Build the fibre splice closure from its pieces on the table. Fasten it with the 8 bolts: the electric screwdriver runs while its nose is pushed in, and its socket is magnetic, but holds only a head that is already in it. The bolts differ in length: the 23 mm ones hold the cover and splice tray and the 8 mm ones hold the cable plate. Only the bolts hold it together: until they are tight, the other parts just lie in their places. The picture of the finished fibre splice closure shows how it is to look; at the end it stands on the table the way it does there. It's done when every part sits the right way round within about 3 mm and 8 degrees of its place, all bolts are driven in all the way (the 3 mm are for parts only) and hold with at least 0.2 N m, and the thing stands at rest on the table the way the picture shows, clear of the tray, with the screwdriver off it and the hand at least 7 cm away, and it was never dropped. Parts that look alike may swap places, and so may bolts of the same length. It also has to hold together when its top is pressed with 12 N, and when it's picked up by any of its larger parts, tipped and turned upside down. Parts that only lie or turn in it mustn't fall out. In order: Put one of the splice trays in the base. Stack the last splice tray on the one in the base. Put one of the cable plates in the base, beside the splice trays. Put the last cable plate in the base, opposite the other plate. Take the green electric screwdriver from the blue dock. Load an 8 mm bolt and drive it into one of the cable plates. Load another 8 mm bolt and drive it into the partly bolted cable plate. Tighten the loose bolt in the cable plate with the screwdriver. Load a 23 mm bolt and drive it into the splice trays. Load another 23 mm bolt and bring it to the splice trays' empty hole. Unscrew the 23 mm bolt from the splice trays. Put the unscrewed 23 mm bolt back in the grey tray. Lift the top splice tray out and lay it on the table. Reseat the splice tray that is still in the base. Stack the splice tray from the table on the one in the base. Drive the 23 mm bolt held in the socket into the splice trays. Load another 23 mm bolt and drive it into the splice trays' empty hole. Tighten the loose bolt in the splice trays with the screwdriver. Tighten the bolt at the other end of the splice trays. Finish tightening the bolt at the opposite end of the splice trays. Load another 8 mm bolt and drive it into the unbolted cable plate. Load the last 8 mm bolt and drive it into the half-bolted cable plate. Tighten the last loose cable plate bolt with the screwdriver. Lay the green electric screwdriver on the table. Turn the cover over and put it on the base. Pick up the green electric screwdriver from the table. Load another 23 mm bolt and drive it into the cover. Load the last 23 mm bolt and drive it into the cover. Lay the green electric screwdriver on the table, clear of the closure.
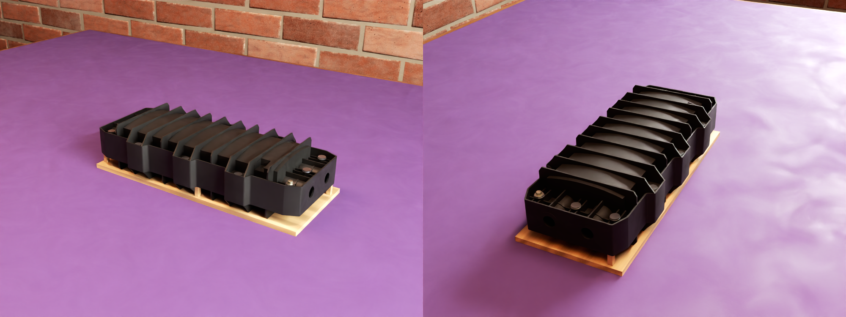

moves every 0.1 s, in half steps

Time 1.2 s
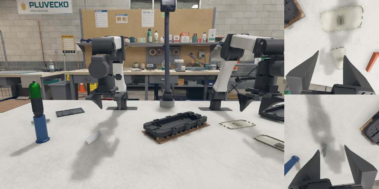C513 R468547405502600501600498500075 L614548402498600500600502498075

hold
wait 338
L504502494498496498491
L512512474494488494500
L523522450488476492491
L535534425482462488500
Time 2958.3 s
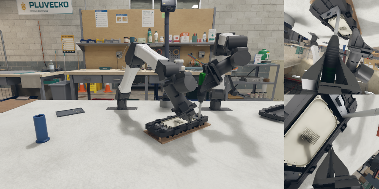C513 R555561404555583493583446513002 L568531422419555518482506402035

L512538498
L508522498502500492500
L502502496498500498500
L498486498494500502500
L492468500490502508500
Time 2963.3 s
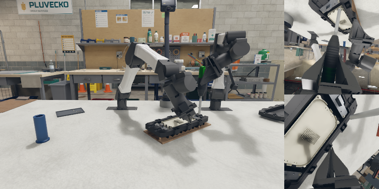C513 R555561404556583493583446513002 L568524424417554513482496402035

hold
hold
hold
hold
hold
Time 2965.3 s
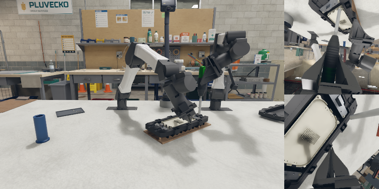C513 R555561404556583493583446513002 L568524424417554513482496402035

hold
hold
hold
hold
hold
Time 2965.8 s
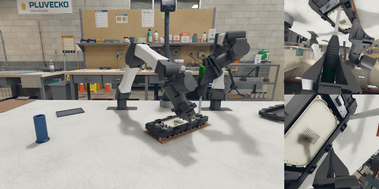C513 R555561404556583493583446513002 L568524424417554513482496402035

hold
hold
hold
hold
hold
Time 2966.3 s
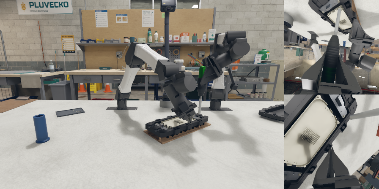C513 R555561404556583493583446513002 L568524424417554513482496402035

hold
hold
hold
hold
hold
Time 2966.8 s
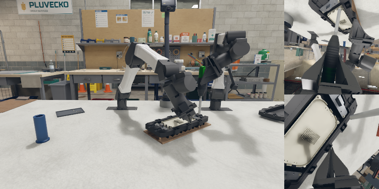C513 R555561404556583493583446513002 L568524424417554513482496402035

hold
hold
hold
hold
hold
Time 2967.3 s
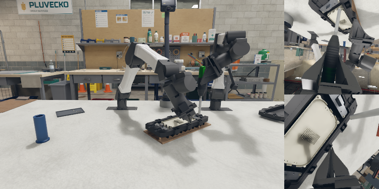C513 R555561404556583493583446513002 L568524424417554513482496402035

hold
hold
hold
hold
hold
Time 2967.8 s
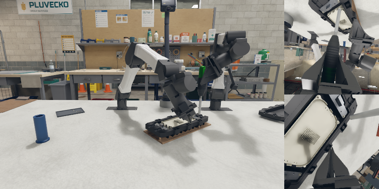C513 R555561404556583493583446513002 L568524424417554513482496402035

hold
hold
hold
hold
hold
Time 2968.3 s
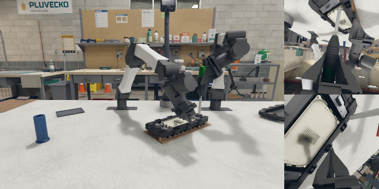C513 R555561404556583493583445513002 L568524424417554513482496402035

hold
hold
hold
hold
hold
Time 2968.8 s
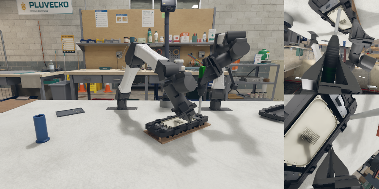C513 R555561404556583493583445513002 L568524424417554513482496402035

hold
hold
hold
hold
hold
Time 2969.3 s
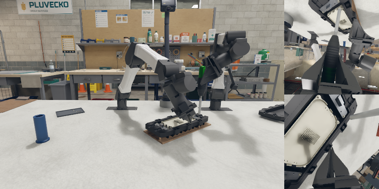C513 R555561404556583493583445513002 L568524424417554513482496402035

hold
hold
hold
hold
hold
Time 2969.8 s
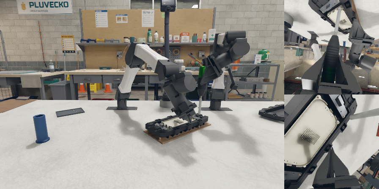C513 R555561404556583493583445513002 L568524424417554513482496402035

hold
hold
hold
hold
hold
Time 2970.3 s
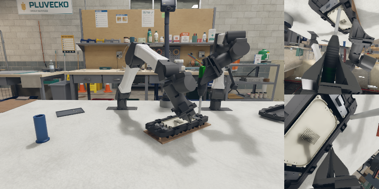C513 R555561404556583493583445513002 L568524424417554513482496402035

hold
hold
hold
hold
hold
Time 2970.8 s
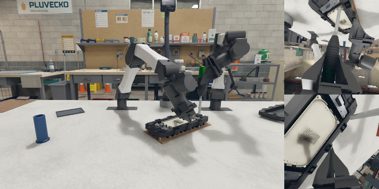C513 R555561404556583493583445513002 L568524424417554513482496402035

hold
hold
hold
hold
hold
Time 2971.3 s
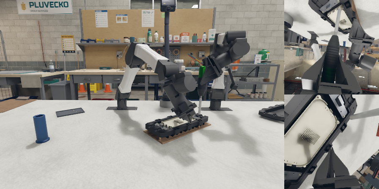C513 R555561404556583493583445513002 L568524424417554513482496402035

hold
hold
hold
hold
hold
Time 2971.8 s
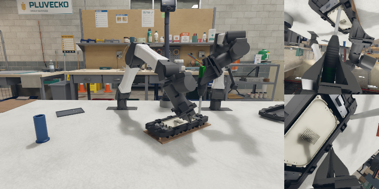C513 R555561404556583493583445513002 L568524424417554513482496402035

hold
hold
hold
hold
hold
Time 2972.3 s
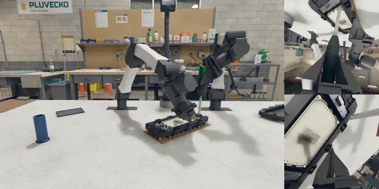C513 R555561404556583493583445513002 L568524424417554513482496402035

hold
hold
hold
hold
hold
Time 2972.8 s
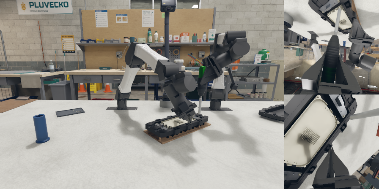C513 R555561404556583493583445513002 L568524424417554513482495402035

hold
hold
hold
hold
hold
